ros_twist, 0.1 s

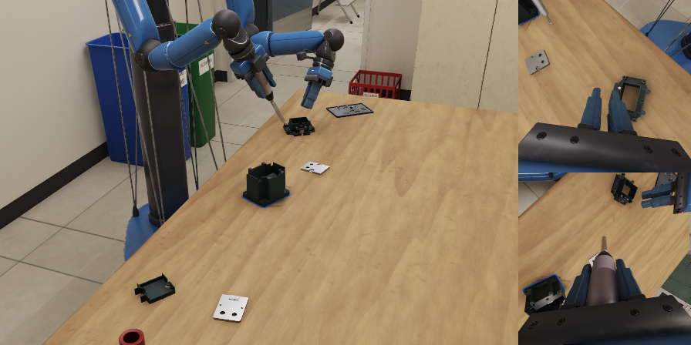R 515 14 238, 7 51 -86, -5 86 51, 37. L 431 255 109, 7 -54 -84, -90 33 -28, 16. Base. Camera 1672 -908 737, -70 54 -46, 62 79 -2

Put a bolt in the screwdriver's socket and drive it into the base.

right_twist: {linear: {x: 0.180, y: -0.095, z: 0.035}, angular: {x: -0.66, y: -0.05, z: 0.16}}
right_gripper: {position: 0.027}
left_twist: {linear: {x: -0.057, y: 0.180, z: -0.047}, angular: {x: 0.54, y: -0.66, z: -1.01}}
left_gripper: {position: 0.014}
cmd_vel: {linear: {x: 0.000, y: 0.000}, angular: {z: 0.00}}
